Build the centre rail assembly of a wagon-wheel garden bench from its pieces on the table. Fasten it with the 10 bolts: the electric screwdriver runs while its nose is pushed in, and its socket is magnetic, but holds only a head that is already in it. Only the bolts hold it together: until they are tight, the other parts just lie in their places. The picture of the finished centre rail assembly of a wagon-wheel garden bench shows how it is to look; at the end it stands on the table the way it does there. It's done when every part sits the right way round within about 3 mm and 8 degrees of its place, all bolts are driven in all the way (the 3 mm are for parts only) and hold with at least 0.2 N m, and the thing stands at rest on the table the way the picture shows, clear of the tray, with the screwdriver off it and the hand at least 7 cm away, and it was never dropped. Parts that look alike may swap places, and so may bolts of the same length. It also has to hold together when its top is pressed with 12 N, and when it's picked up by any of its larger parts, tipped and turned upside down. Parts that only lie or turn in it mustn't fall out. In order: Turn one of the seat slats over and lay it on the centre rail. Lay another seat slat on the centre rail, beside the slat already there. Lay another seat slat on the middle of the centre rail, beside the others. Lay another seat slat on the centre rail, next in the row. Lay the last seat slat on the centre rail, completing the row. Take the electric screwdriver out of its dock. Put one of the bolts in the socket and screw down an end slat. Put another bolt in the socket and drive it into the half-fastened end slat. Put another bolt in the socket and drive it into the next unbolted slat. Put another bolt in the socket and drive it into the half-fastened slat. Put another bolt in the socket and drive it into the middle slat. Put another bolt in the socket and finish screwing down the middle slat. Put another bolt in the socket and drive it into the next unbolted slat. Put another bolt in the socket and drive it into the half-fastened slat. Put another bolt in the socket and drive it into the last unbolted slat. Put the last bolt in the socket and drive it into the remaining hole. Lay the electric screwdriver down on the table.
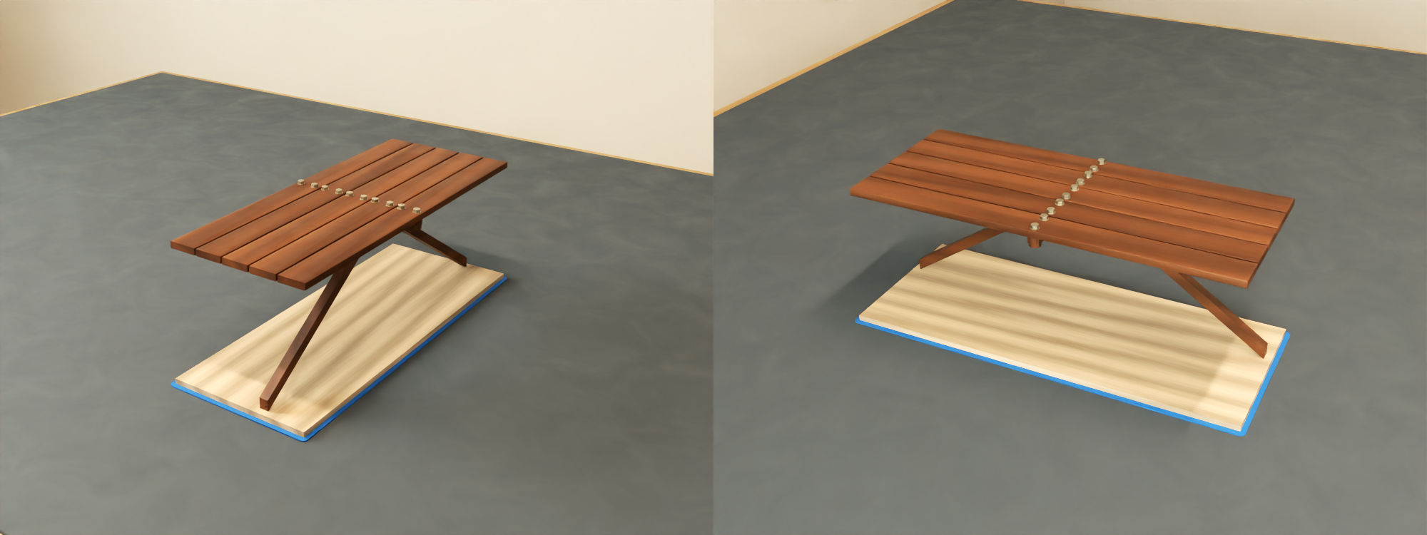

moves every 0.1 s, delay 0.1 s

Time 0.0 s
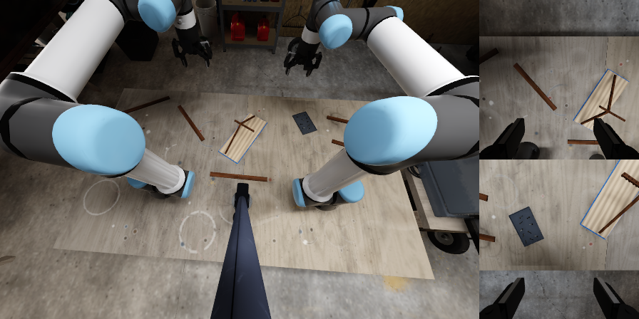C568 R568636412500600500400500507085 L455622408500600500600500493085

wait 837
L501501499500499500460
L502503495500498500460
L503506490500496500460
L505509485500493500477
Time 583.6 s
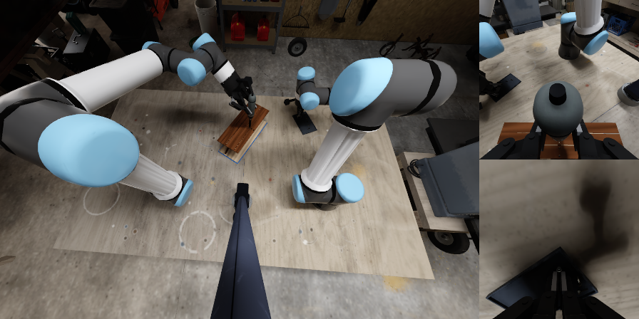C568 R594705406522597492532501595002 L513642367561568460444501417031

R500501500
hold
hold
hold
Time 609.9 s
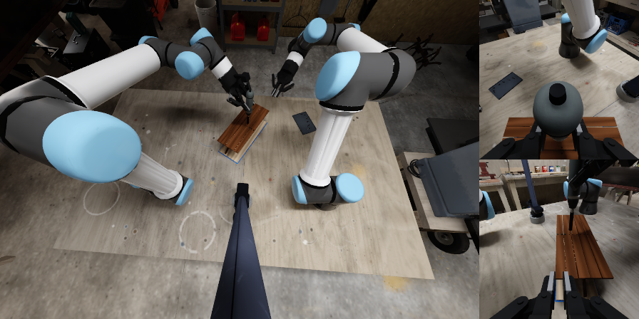C568 R546660406451550428418500557010 L511640370561569460444501417031

hold
hold
hold
hold
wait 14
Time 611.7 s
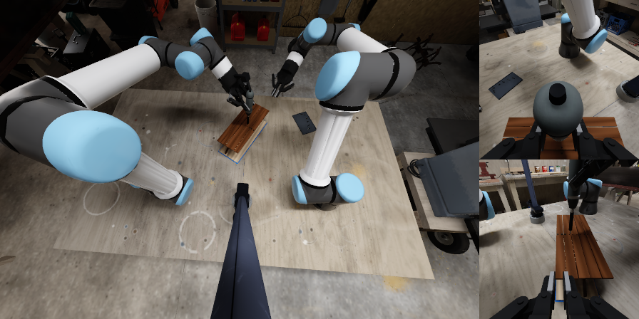C568 R546660406451550428418500557010 L511640370561569460444501417031

R499502498 L499501499
R497505495 L498503497
R493508490 L498504497
R490511486 L499503498
R488514482 L500503499
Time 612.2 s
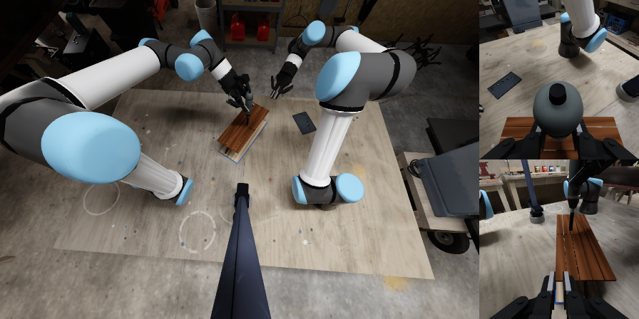C568 R544663402451549428418500557010 L511641369561569460444501417031

R486515480 L500502500
R485516479 L500502500
R487515480 L500501500
R490514483 L500501500
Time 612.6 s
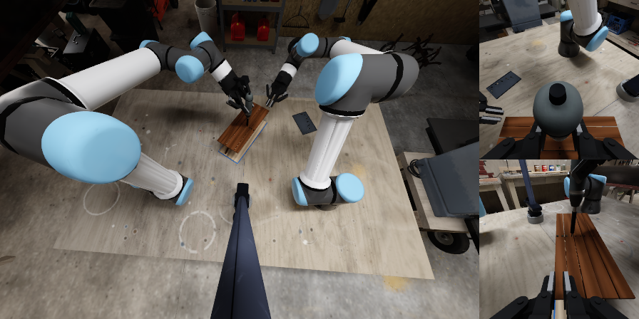C568 R538669394451549428417500556010 L511643369561569460444501417031

R492511489
R495508493
R498506496
R499505498
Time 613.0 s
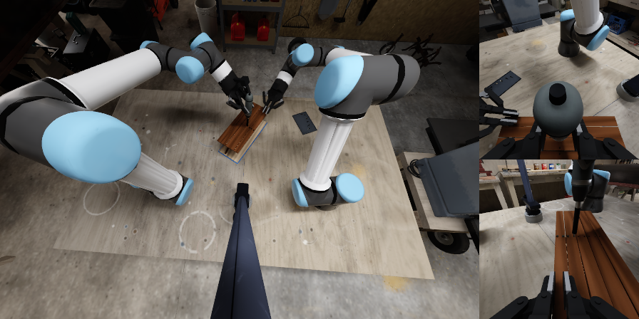C568 R535674389451549428417500556010 L511643369561569460444501417031

R499504500
R500503500
hold
hold
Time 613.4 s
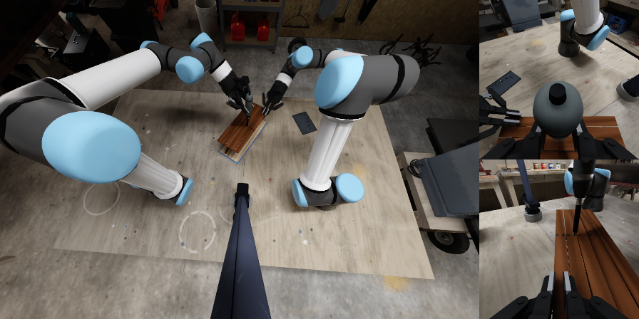C568 R535675389451549428418500557010 L511643369561569460444501417031

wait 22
L500500500
L500502500
L500503500
L500504500
L500504500
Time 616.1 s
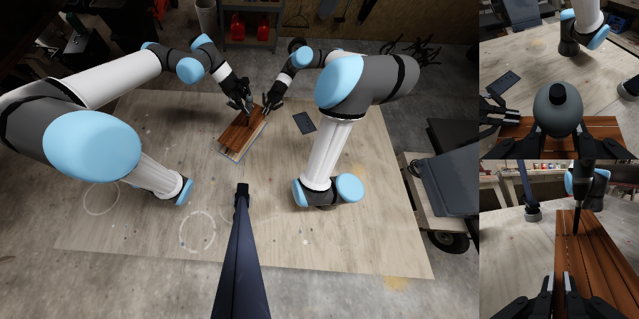C568 R535675389451549428418500557010 L511644369561569460444501417031

L500504500
hold
hold
L500503500
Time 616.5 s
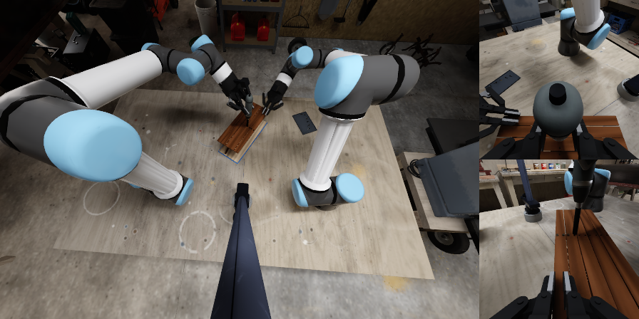C568 R535675389451549428418500557010 L511645369560569460444501417031

hold
hold
L500503500
hold
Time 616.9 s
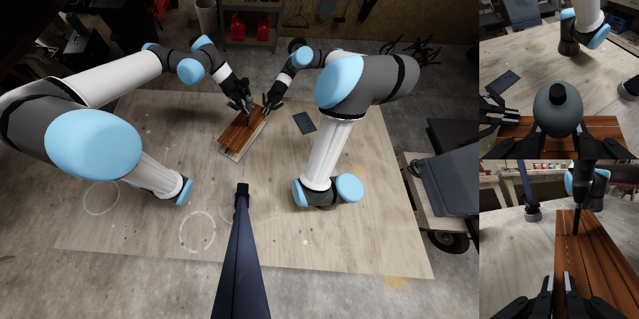C568 R535675389451549428418500557010 L511645369560569459444501417031

L500503500
hold
L500503499
L500504499
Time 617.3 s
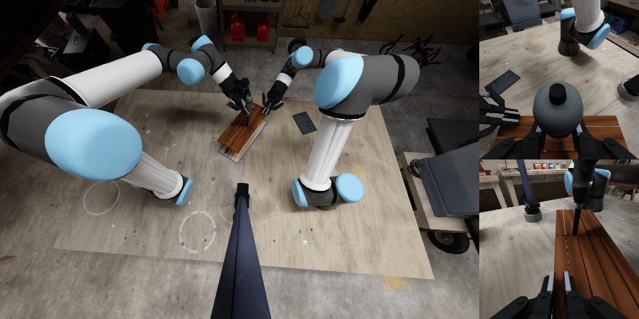C568 R535675389451549428418500557010 L511645369561569460444501417031

hold
hold
hold
L500503500
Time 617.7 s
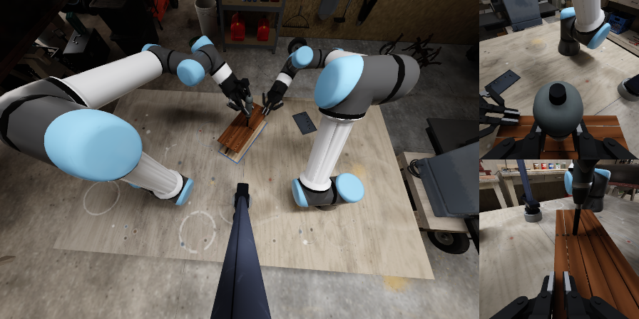C568 R535675389451549428418500557010 L511645369561569460444501417031

hold
L500504500
hold
hold
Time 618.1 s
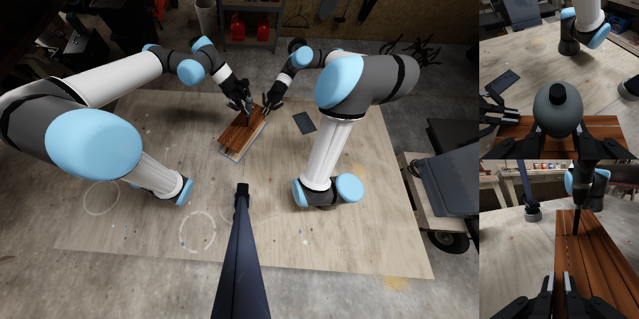C568 R535675389451549428418500557010 L511646369561568459444501417031

hold
hold
hold
hold
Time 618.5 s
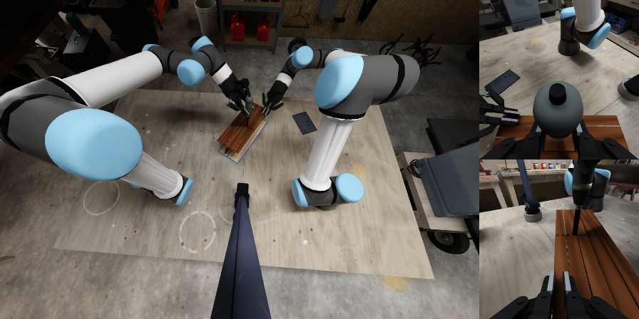C568 R535675389451549428418500557010 L511646369561568459444501417031

L500504499
hold
hold
L500503500
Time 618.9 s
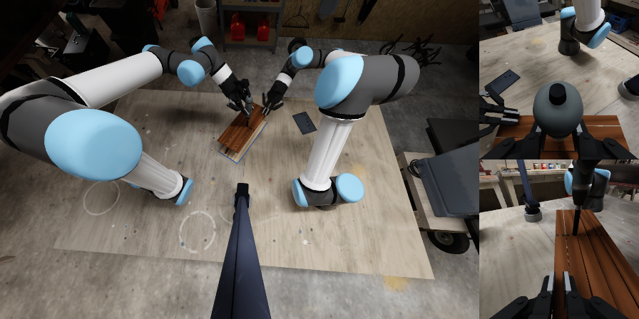C568 R535675389451549428418500557010 L511646369561569460444501417031

hold
hold
L500503500
hold
